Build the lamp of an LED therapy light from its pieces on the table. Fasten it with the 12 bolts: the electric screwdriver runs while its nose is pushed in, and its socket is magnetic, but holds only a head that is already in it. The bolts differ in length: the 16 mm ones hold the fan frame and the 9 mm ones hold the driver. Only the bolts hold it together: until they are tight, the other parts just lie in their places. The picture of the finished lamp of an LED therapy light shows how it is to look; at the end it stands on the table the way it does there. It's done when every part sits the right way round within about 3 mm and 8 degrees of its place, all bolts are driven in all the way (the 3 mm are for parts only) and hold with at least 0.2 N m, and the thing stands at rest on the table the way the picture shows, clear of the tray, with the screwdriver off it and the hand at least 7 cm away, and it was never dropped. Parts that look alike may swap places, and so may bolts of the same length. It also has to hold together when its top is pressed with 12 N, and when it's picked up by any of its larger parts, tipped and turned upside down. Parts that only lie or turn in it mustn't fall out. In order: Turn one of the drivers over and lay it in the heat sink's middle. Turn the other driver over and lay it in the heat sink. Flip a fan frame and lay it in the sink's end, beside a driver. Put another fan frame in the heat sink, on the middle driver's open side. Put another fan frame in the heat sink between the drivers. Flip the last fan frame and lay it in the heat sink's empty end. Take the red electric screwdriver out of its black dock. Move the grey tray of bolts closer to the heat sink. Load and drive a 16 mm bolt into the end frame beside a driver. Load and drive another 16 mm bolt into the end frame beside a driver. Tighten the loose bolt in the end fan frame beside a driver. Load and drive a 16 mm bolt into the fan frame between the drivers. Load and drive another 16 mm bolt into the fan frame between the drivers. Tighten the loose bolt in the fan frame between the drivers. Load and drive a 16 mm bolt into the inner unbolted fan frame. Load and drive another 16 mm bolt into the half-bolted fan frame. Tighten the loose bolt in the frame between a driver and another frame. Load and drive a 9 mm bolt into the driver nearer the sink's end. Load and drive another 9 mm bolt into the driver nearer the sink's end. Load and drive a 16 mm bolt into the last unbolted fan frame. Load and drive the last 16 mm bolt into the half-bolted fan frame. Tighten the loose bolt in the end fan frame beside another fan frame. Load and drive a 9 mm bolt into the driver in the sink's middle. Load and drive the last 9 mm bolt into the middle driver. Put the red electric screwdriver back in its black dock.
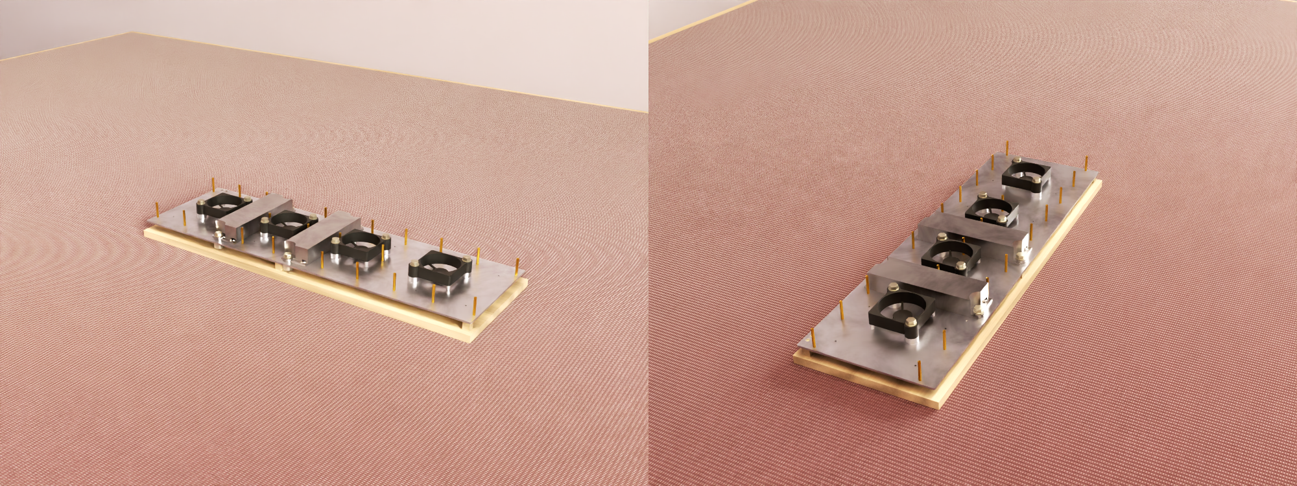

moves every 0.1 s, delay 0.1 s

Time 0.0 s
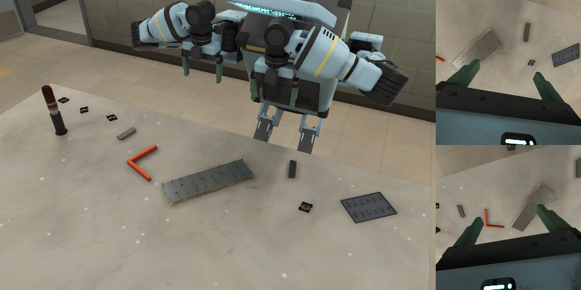C540 R486655523500600499590500457110e432636566 L539653482500600499591499458110e608625462

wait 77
R500495500 L500495500e497502500
R500487500e501488502 L500487501
R501479501499500500500e501478504 L500479501499500500500e494493501
R501473501e502472504 L501473501
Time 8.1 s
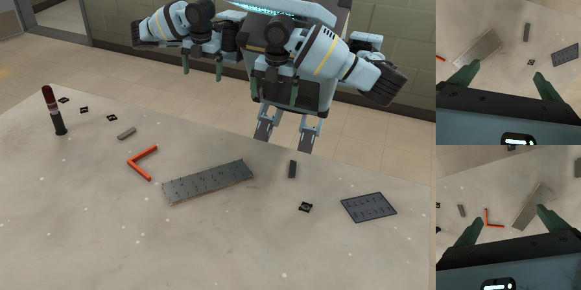C540 R486651523500600499590500457110e433631567 L539649482500600499591499458110e607624463

R500470500e502469504 L500470501
R500471500e503470504 L500471500500500500500
R500474500e503472504 L500474500
R500479500e503478504 L500479499e499485504
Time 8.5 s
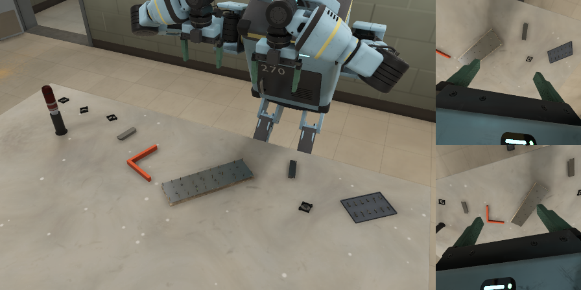C540 R486638524500600499590500457110e434618569 L540636482500600498591499458110e607612465

R499488499 L500488499
R499497499501500500500 L500498499501500499500
L499498499
hold
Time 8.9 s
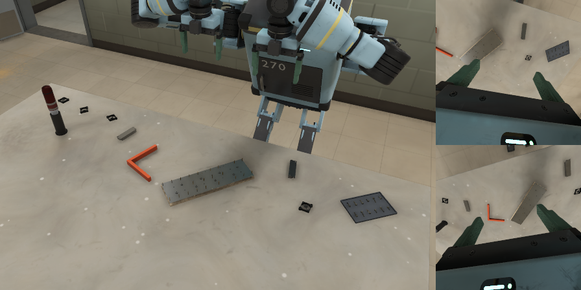C540 R486634523500600499591500457110e435615569 L539632482501600499591499458110e606611466

hold
hold
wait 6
L500500500500500500460
L502506501500500500460e506500499
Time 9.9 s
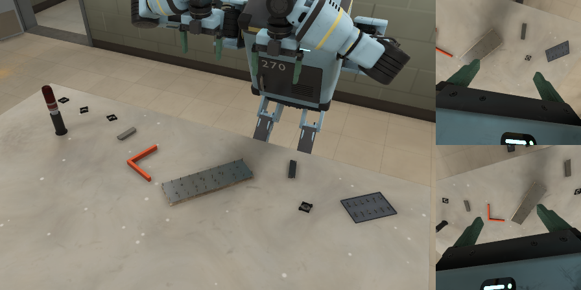C540 R486634523500600499591500457110e435615569 L539632482501600499591499458110e606611466

L505515502500499500460e513499498
L509527504500498501460e520497497
L511537506500497501466e526494497
L514544507501497500500e524501496
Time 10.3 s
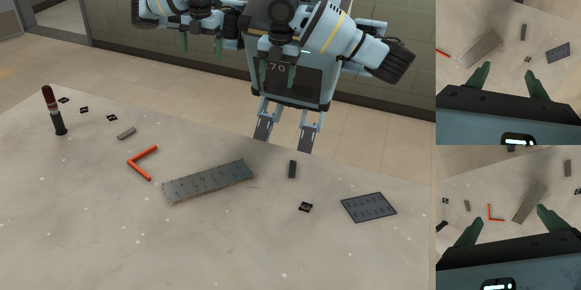C540 R486634523500600499591500457110e435615569 L542641483500600499592500460057e614610465

L514547507501497500500
L515547507500497500500
L515546507500497500500
L516546507500497500500e515522495
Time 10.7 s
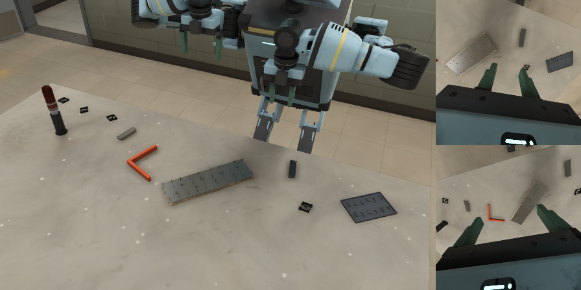C540 R486634523500600499591500457110e435615569 L548661486500600499593500464045e621618462

Re500499500 L516547508500497500500
L515546507500496500500
L516548506501496500500
R500498500 L514545505500497501500
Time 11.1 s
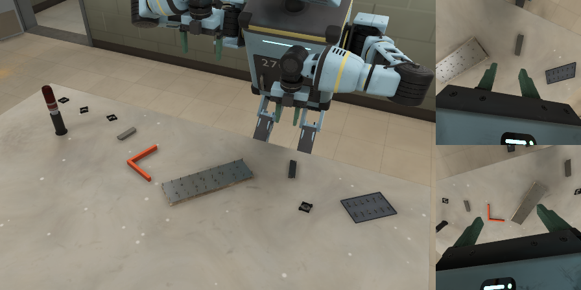C540 R486634523500600499591500457110e435615569 L555681489500600499595499469045e627629460

L514548507500497500500
L514547507500497500500
L515546507500497500500
L515542505500497500500
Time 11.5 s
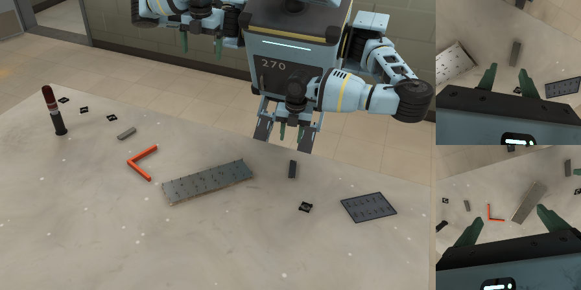C540 R486634523500600499591500457110e434615569 L561702492500600499596500473045e632642460

L513536504500497500500
L510527503
L506519502500499500500
L503511501
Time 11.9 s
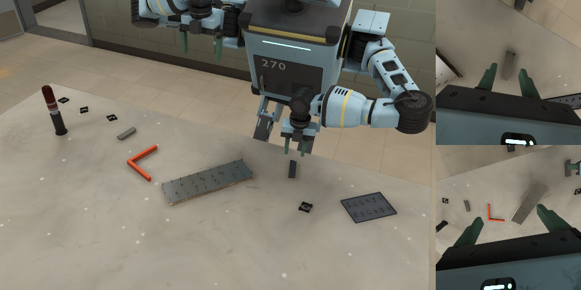C540 R486634523500600499591500457110e435615569 L567716494500600500597500477045e635649462

hold
hold
L500499500
hold
hold
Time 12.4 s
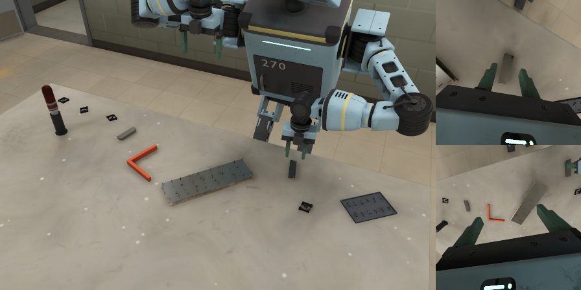C540 R486634523500600499591500457110e435615569 L567718494500600500597500477045e636650462

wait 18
L499502500
L498508499
L498513499
L499516499
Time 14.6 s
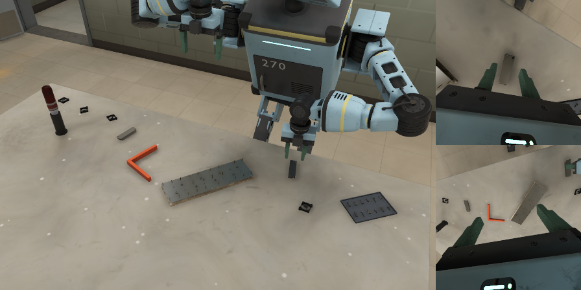C540 R486634523500600499591500457110e435615569 L566721494500600500597500477045e635651462

L500517500
L500516500
L500513500
L500508500
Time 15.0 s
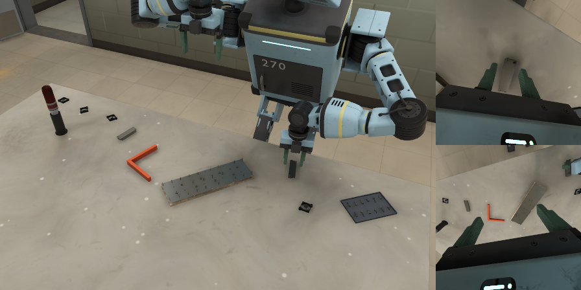C540 R486634523500600499591500457110e434615569 L566728494500600500597500477045e635655463

L500505500
hold
hold
L500500500499499500460
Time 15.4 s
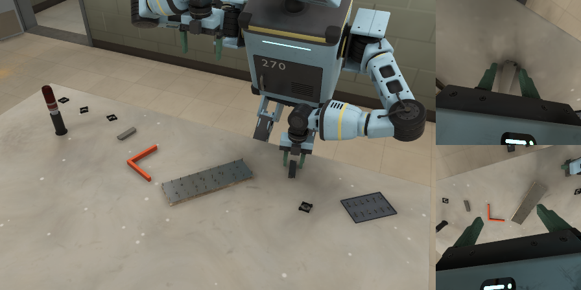C540 R486634523500600499591500457110e434615569 L566729494500600500597500477045e634656463

L501500500499499500460
L501500500500500500460
L500500500501500500473
hold
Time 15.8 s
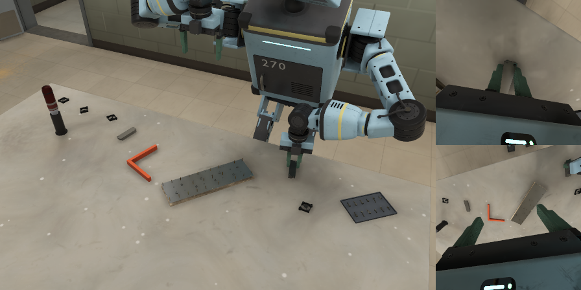C540 R486634523500600499591500457110e434615569 L567729494500600499598500478023e635656463

hold
hold
hold
hold
hold
L500500500
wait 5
R500501500500501500460 L500499500e499497498
R502504498499505497460e499499506 L500492500
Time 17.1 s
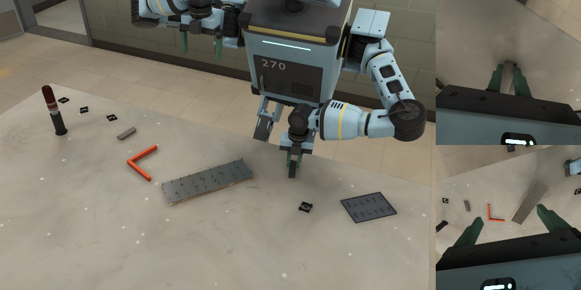C540 R486634523500600499590500457110e434615569 L566729494500600499598500478023e634656463

R505509495498511494460 L500483500
R508514492497520489460 L500474500
R511520489496527485464 L498469499500499501500e502480498
R512524487498531483500 L493473498503489505500
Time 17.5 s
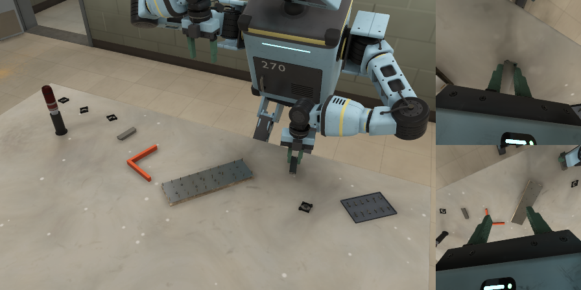C540 R488639520511599495578488439056e432619574 L567721494500600500598500478023e635650461

R512525487499531481500 L487480495507478511500
R512525487501531480500 L484487494510472514500
R513522486503531479500 L482490493512469515500
R513522487505529478500 L481492494515469514500
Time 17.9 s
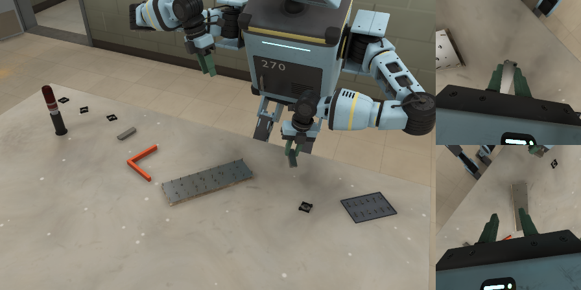C540 R493649515533593484536472411042e429627580 L561712492482598508598517512023e644651463

R512522487506528477500e496516518 L481492494517470513500
R512522487508527477500 L481490493519471512500
R512522487510526476500 L481490493520471511500
R512522487511525475500 L482490493522472510500
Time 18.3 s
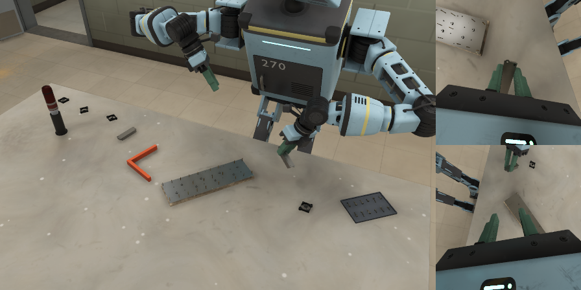C540 R499659509555580475487478403042e428634587 L552709489459589519577523559023e652656467

R512521488513524475500 L481488493524474510500e511508505
R511520488514522474500e500516508 L482487493525476509500
R511521488515520473500 L483488493527477508500
R511520488516518473500 L483487493529478508500
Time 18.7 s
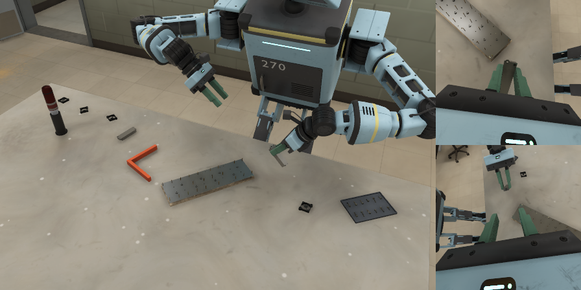C540 R504668503572561466451510413042e428642590 L544703486438573529546504589023e656659469

R511523488518517473500 L483489494530479507500
R510520487519515472500 L483488493531482506500
R510520488519513472500 L484488493532484506500
R510521488520511472500 L484488493533485505500
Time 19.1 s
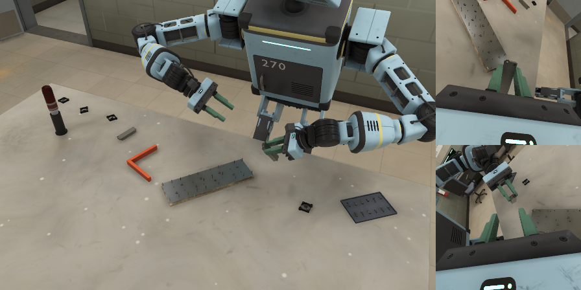C540 R509678498584538461446554435042e430653589 L537698483422551537520464591023e656666472

R511521488521509471500 L484488493534487505500
R512521488521506471500e511534490 L484488493535490505500
R513519488520504472500 L485488493535492504500
R517515488516503478500 L486488493533494504500
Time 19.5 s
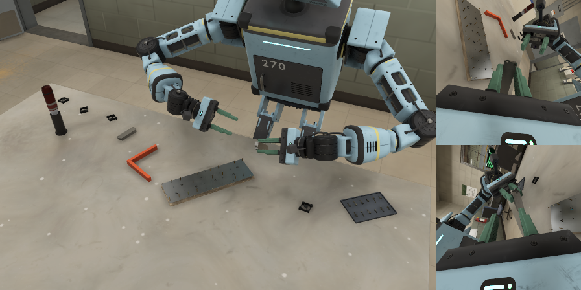C540 R514687493590512459471588463042e434667584 L530693480413524542509423563023e652677476

R521509487510502486500 L487488493530496504500
R520504489505500493500 L490491495524498503500
R515502493502500497500 L493494496516499502500
R508500497 L496497498508500501500
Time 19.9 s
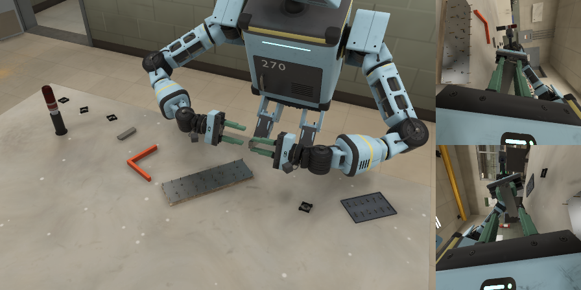C540 R522691488591501458489597477042e439674579 L525689478410503543510405528023e647684479

hold
hold
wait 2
R500500500
hold
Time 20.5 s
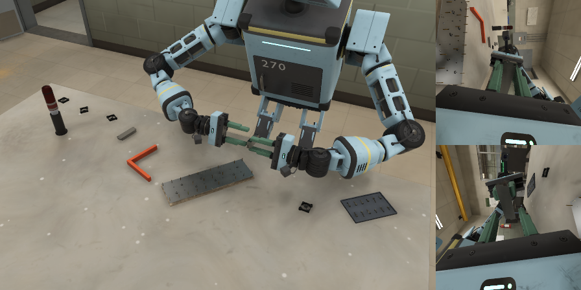C540 R523691488591501458489597477042e439675578 L524688477410501543511404524023e647684479

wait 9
R501500500
R505501499
R509501497499501500500
R511500496
R510500496
